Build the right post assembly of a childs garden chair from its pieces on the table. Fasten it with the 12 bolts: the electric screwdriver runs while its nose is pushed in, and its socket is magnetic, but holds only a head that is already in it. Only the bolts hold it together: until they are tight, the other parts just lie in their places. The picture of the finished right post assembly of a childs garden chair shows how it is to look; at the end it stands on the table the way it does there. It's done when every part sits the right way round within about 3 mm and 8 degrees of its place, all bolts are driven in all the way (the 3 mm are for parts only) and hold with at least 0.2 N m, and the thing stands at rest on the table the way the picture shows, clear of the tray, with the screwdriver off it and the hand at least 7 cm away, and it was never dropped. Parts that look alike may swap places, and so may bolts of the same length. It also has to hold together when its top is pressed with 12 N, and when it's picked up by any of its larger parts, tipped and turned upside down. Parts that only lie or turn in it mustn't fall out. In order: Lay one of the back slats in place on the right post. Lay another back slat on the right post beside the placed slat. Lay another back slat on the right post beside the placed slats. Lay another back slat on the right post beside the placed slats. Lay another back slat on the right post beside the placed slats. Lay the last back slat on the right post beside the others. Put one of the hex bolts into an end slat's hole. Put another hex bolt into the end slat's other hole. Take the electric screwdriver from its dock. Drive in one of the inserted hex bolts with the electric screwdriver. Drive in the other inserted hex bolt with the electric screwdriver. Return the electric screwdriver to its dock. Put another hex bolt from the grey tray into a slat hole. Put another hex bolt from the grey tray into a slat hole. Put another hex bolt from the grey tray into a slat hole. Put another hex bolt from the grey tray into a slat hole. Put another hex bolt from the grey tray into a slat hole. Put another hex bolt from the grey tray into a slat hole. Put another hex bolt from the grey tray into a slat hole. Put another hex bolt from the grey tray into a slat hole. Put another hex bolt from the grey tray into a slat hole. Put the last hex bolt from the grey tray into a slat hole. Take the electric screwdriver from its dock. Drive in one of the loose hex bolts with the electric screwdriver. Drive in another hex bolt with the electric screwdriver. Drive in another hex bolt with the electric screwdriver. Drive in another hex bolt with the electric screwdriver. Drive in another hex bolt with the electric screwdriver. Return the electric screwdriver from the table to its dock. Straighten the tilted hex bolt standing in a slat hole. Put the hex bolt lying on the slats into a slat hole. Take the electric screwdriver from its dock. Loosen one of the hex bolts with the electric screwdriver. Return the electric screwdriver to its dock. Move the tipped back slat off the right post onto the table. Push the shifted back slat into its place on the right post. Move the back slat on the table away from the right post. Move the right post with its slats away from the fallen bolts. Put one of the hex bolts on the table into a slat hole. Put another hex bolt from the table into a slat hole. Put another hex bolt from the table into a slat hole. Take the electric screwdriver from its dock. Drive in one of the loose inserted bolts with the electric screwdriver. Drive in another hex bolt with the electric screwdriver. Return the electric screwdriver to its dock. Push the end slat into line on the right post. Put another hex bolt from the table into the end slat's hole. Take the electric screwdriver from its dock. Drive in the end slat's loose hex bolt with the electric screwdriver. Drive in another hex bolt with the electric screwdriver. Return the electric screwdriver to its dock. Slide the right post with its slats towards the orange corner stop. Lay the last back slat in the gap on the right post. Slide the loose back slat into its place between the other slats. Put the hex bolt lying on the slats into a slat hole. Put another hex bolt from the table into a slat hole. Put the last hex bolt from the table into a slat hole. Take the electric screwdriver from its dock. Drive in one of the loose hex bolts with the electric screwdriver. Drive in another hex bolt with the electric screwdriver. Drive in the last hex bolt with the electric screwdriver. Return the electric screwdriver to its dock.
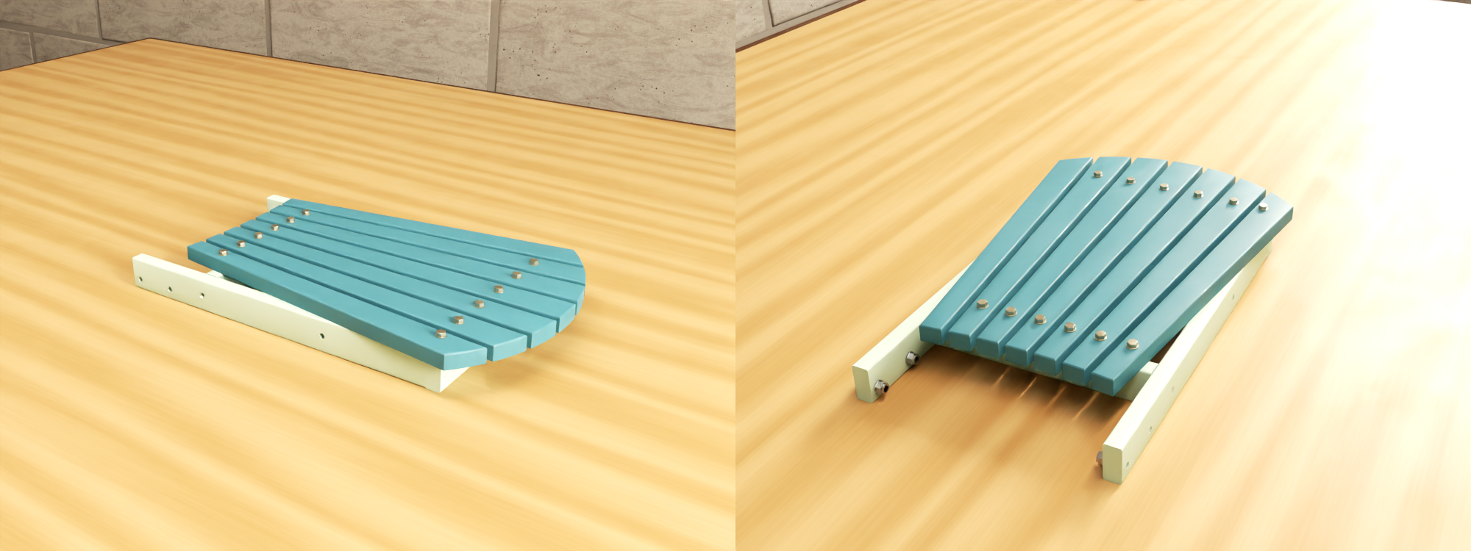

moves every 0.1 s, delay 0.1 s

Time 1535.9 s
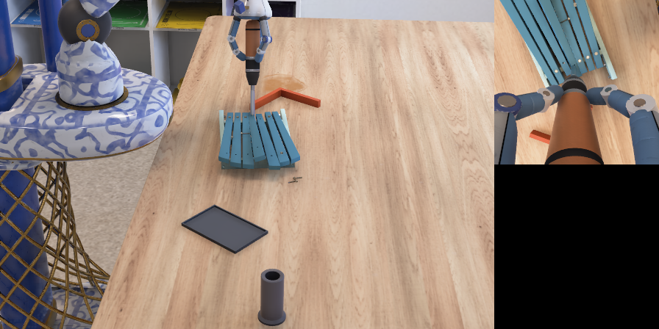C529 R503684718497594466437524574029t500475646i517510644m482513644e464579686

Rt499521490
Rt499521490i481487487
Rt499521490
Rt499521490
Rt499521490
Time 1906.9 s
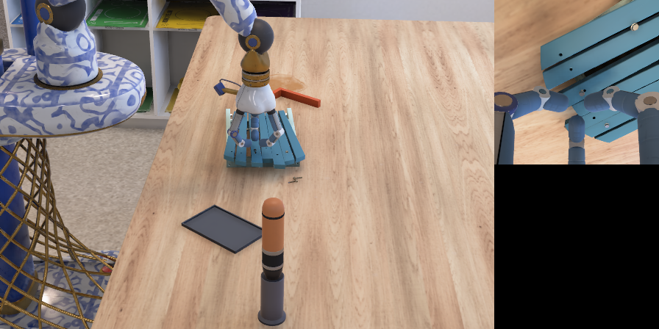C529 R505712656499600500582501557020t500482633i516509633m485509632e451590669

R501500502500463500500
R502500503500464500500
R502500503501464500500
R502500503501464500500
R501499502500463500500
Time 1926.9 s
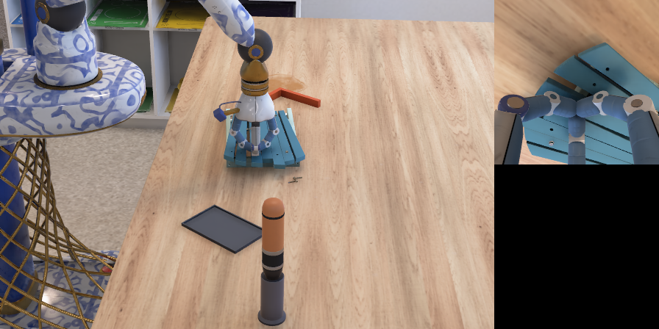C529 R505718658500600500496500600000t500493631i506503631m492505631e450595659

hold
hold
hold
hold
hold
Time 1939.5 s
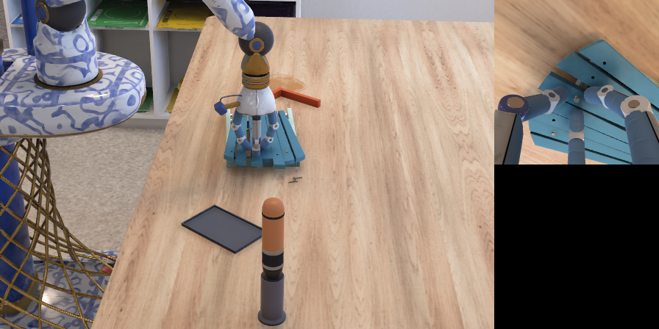C529 R505714658500600500496500600022t500481646i516509647m484509646e448593660

hold
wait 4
R500501500
hold
R500501500
R499501500
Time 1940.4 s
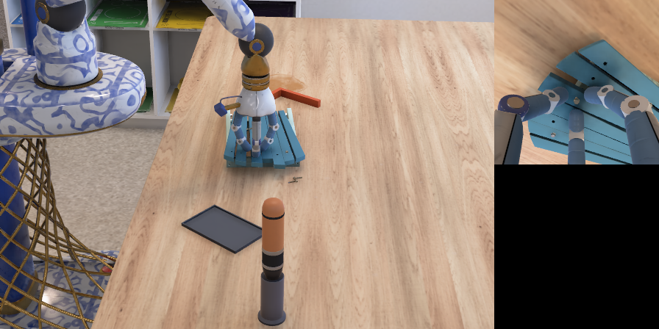C529 R505714658500600500496500600022t500481646i516509647m484509646e448593660

hold
R500501500
R500501500
R500501500
R500502500
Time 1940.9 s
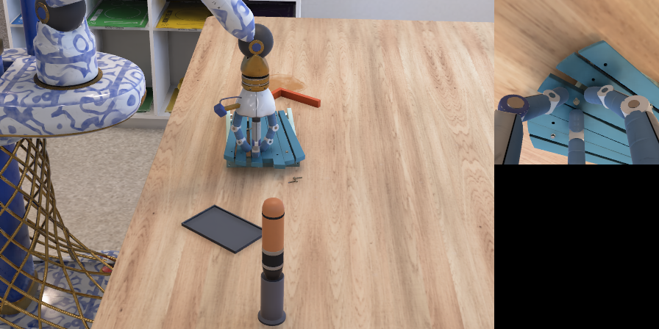C529 R505715658500600499496501600022t500481646i516509647m484509646e449594660

hold
R500500500t500500501
hold
hold
hold
Rt500499500
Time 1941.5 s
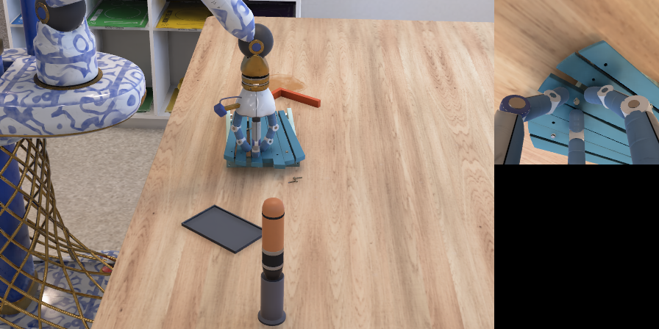C529 R505715658500600499496501600021t500482647i516509647m484510646e449594660

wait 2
Rt500502500i498499500m502499500
Rt500502499i496498498m503498499
Rt500509496i488493494m511494495
R500501500t500515493i481489489m518490489
Rt500514493i483490489m517490489
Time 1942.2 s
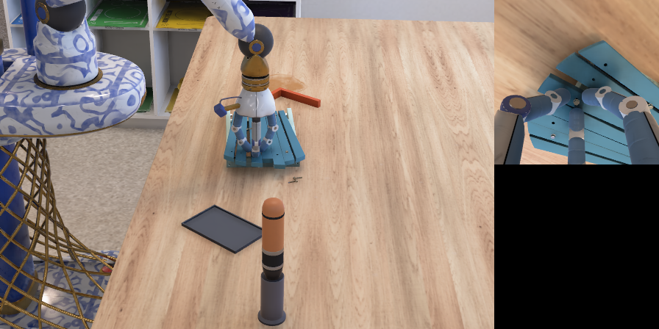C529 R505715658500600500496500600007t500487644i509505643m490506644e449594660

R500501500t500507497i490494494m510494494
Rt500499501i499499500m500500501
Rt500495503i503501502m496502503
R500502500
R500501500m498502502
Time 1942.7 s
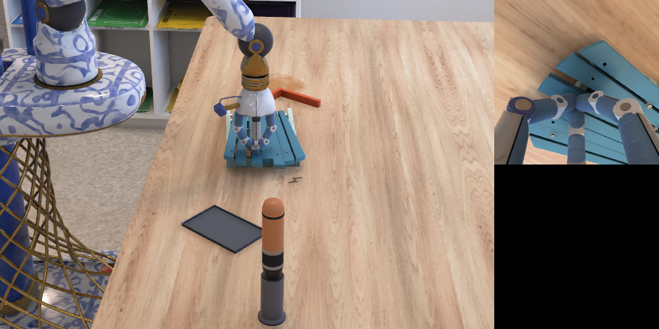C529 R505715658500600500496500600000t500490643i506504642m493504642e449594660

Rt500501500m501500500
Ri499499500
R500501499i497498500m503499499
Rt500503499i496498498m504498498
R500501500t500504499i495497498m505497498
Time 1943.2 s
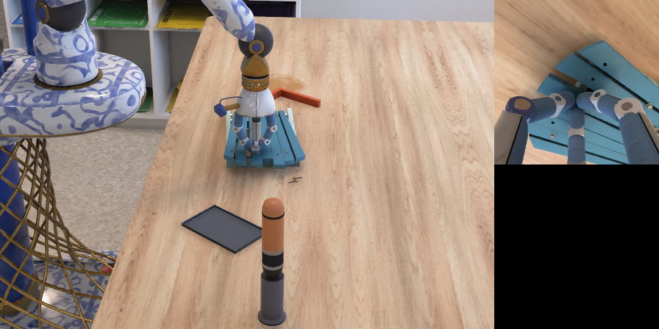C529 R505715658500600500496500600003t500489644i507505644m492505643e449594660

Rt500504498i494496496m506496497
Rt500505498i493495496m507496496
Rt500506497i492494495m508496495
Rt500507497i491494495m509495495
Rm509495495
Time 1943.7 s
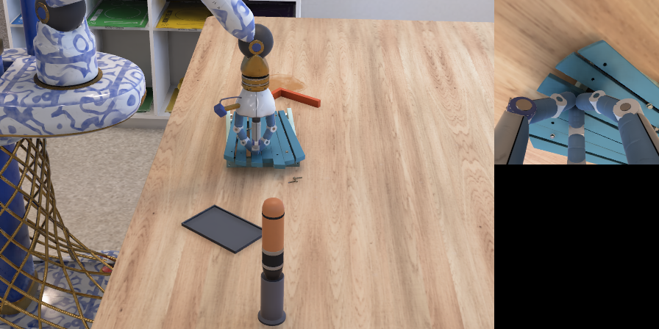C529 R505715658500600500496500600000t500491644i506504643m493504643e449594660

hold
Rt500502499i499497499m502499499
Rt500499501i502499501m498502502
hold
hold
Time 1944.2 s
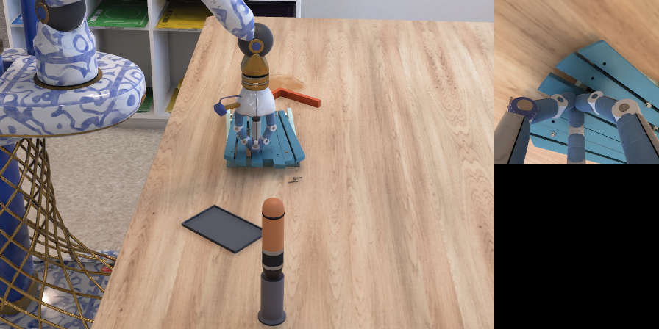C529 R505714658500600500496500600000t500491644i505503643m493503643e448593660

Rt500501499m501500500
hold
hold
Rt500502499i497497498m503499498
Rt500503499i495497497m504498498
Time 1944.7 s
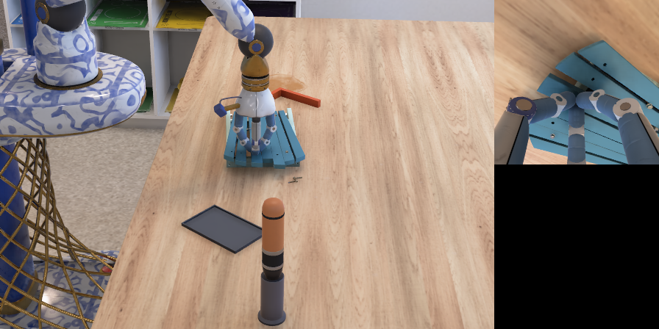C529 R505715658500600500496500600002t500490644i507504644m492505644e449594660

Rt500504498i494496496m506497497
Rt500505498i493496496
Rt500506497i492495495m507496496
Rm508495495
Rt500507497i491494495m509495495
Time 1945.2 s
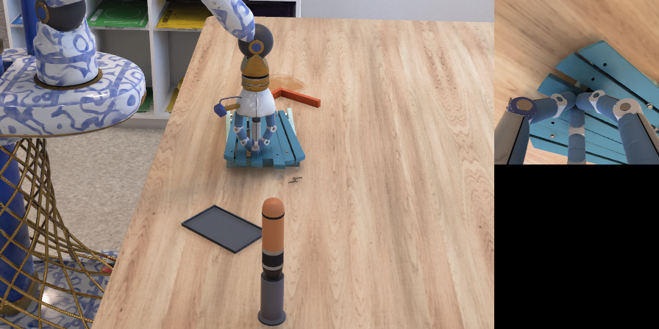C529 R505715658500600500496500600001t500491644i506504643m493504644e449594660

Rt500508496i491494494m510495494
Rm509495495
Rt500503499i498497499m503498499
Rt500499500i502499501m499500501
hold
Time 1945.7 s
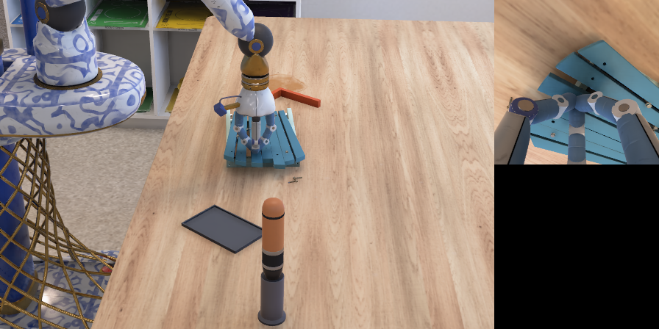C529 R505714658500600499496500600000t500492644i504503642m494504643e448593660

hold
Rt500501500m501500500
hold
hold
hold
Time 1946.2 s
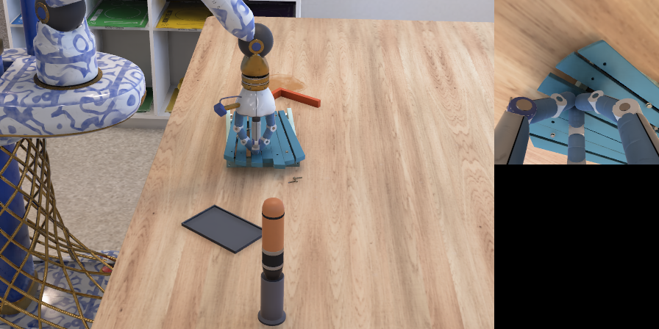C529 R505715658500600500496500600001t500490645i506504643m493504644e449593660

hold
Ri499498500m502499499
Rt500503499i498498499m503498499
Ri496497498m504497498
Rt500504498i495496497m505497497
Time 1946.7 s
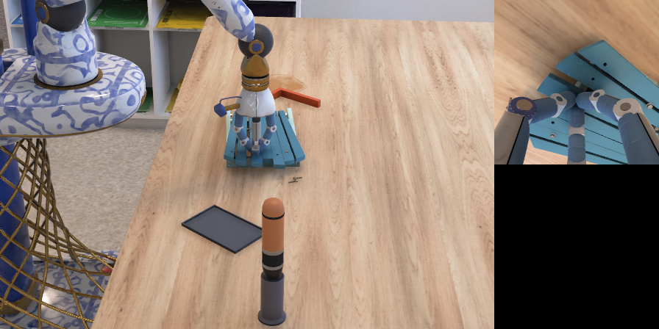C529 R505715658500600500496500600002t500490645i507504644m492504644e449594660

Rt500505497i494495496m506497496
Rt500506497i493495496m507496496
Rt500506497i492494496m508496496
Rt500507497i491494495m508495495
Rm509495495
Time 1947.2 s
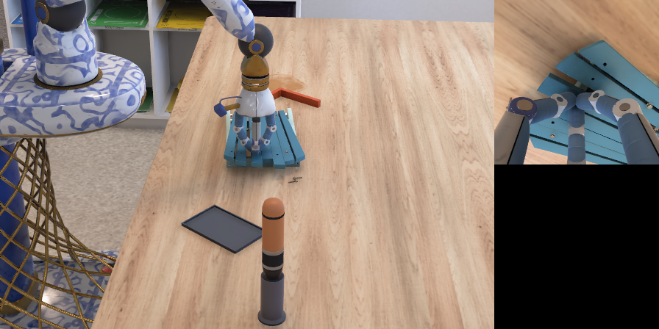C529 R505715658500600500496500600000t500491644i506504644m493504644e449594660

Ri493494495m508496495
Rt500502499i498497499m503499499
Rt500501500i501499501m500501501
Rm499501501
hold
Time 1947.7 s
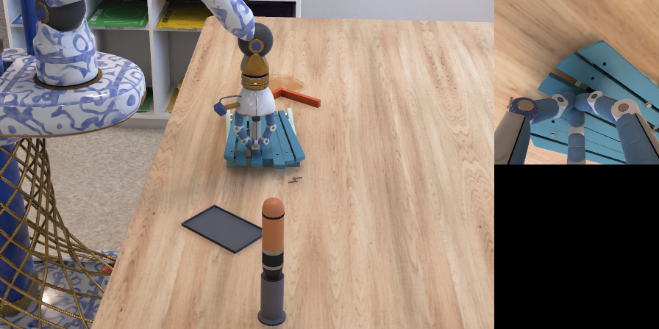C529 R505714658500600499496501600000t500491644i505503643m494503643e448593660

Rt500501499i501499500
Rm501500500
hold
Ri499498500
Ri498498499m502499499
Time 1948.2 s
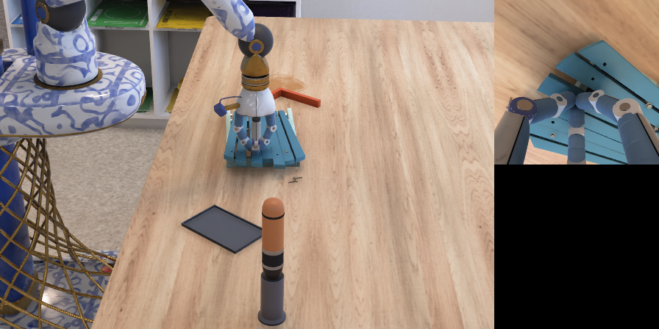C529 R505715658500600500496500600001t500490645i507504644m492504644e449594660

Rt500503498i497497498m503498498
Rt500504498i495496497m504497498
Rt500502499i498498499m502499499
Rt500500501i500500501m500501500
Rm500501500
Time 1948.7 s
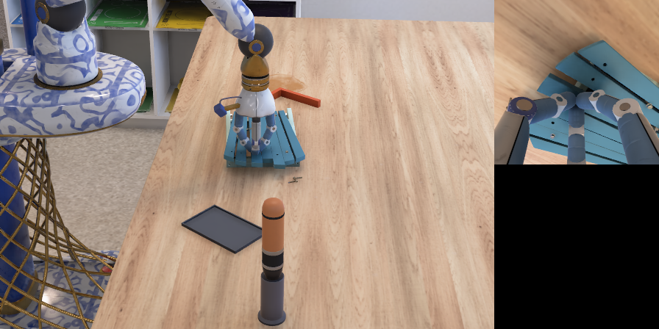C529 R505715658500600500496500600002t500490644i507504644m492504644e449594660

Rm501500500
Rt500501499i499499499m501499500
hold
hold
hold
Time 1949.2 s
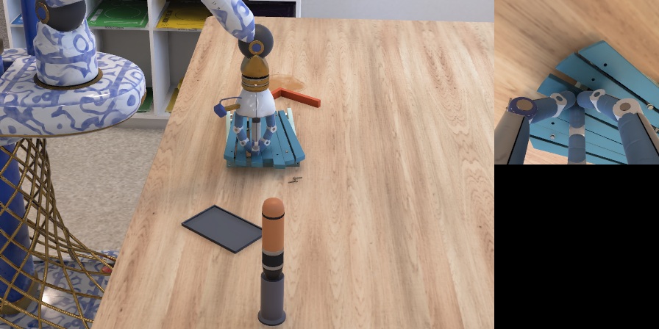C529 R505715658500600500496500600004t500490645i508505645m491505645e449594660

Ri498499499
hold
hold
Rt500502499i498499498m502498499
R500501500
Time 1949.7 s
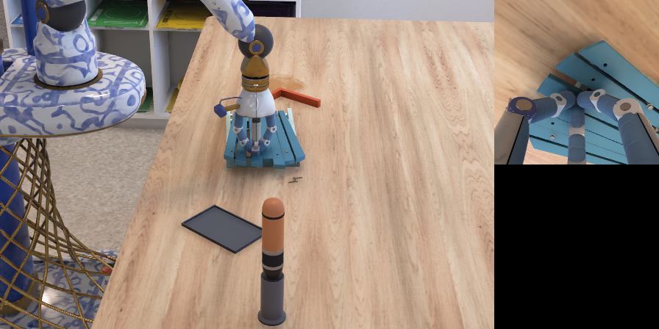C529 R505715658500600500496500600004t500489645i508505645m491505645e449594660

R500502500i498498498
R500503500i497498499
Rm502498498
hold
R500503500
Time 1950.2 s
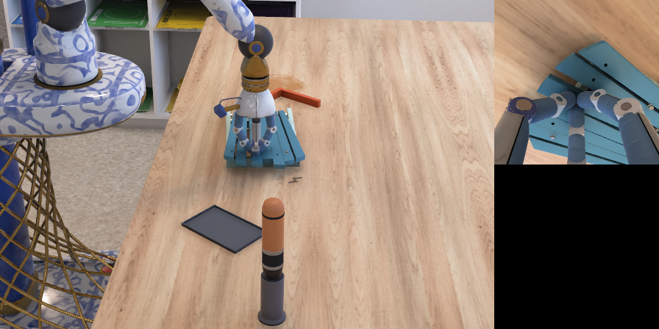C529 R505715658500600499496501600003t500490644i508505645m491505644e449594660

Rm503498499
hold
hold
Ri496497498
Rm504498498
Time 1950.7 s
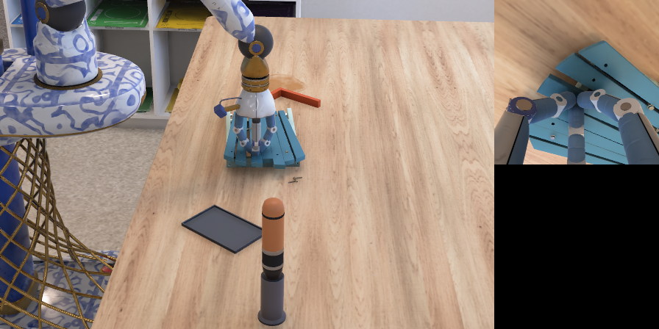C529 R505715658500600499496501600003t500490644i508505645m491505645e449594660

Rt500502500
hold
hold
Ri495497498
Rt500501500
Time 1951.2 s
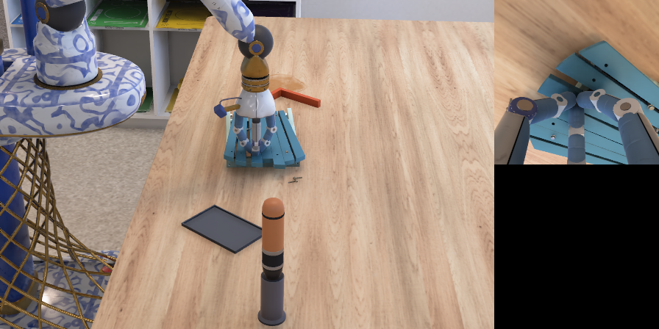C529 R505715657500600499496501600003t500491645i508505645m492505644e449594660

Rm504498498
hold
Ri495497497m505498498
hold
hold
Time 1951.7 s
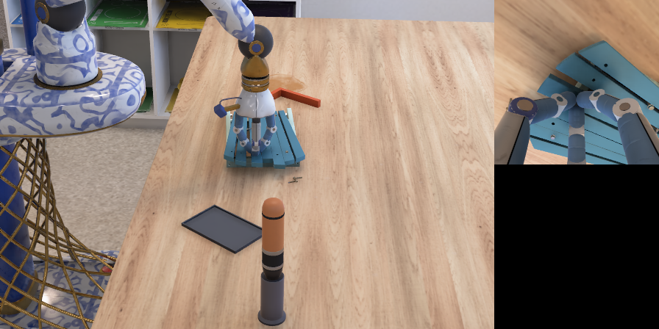C529 R505715658500600499496501600003t500490645i508504645m492505645e449594660

Rt500501500i494497497
hold
hold
hold
Rm504496497
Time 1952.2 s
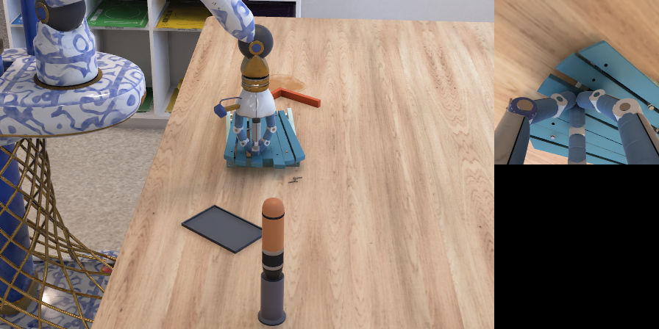C529 R505715658500600499496501600003t500490645i508505645m492505645e449594660

R500504500i494497496
hold
Ri494496496
hold
hold
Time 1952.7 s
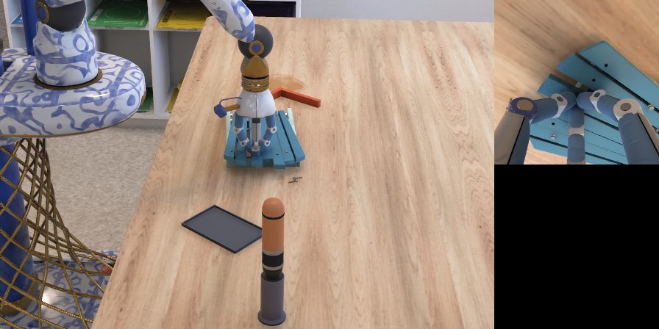C529 R505715658500600499496501600002t500491645i507505644m492504644e449594660

Rm505498498
hold
Rt500500499
Rt500500499m506498497
Rt500501500
